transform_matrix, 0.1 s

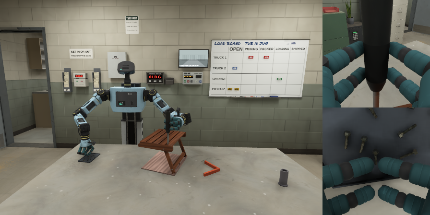R 511 -218 7, 0 0 -100, 95 -31 0, 4, tips 19 -10 109, 19 10 109, -19 10 109, -19 -10 109. L 715 401 314, 85 -53 -1, -53 -85 0, 22, tips 19 20 130, 19 -19 130, -19 -19 130, -19 20 130. Base. Camera 1825 425 625, -98 -6 -18, -6 100 0
right matrix: 0.313 0.950 -0.002 0.511 0.950 -0.313 0.001 -0.218 0.000 -0.002 -1.000 0.007; gripper: 0.004; thumb: 0.019 -0.010 0.109; index: 0.019 0.010 0.109; middle: -0.019 0.010 0.109; ring: -0.019 -0.010 0.109
left matrix: 0.010 -0.535 0.845 0.715 -0.012 -0.845 -0.534 0.401 1.000 -0.005 -0.015 0.314; gripper: 0.022; thumb: 0.019 0.020 0.130; index: 0.019 -0.019 0.130; middle: -0.019 -0.019 0.130; ring: -0.019 0.020 0.130
base: 0.000 0.000 0.000

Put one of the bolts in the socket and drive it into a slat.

right matrix: 0.313 0.950 -0.002 0.511 0.950 -0.313 0.002 -0.218 0.001 -0.002 -1.000 0.007; gripper: 0.003; index: 0.019 0.009 0.109; middle: -0.019 0.009 0.109
left matrix: 0.008 -0.535 0.845 0.715 -0.019 -0.845 -0.534 0.400 1.000 -0.012 -0.017 0.311; gripper: 0.007; thumb: 0.019 -0.002 0.121; index: 0.020 0.017 0.110; middle: -0.018 0.018 0.108; ring: -0.018 -0.017 0.108
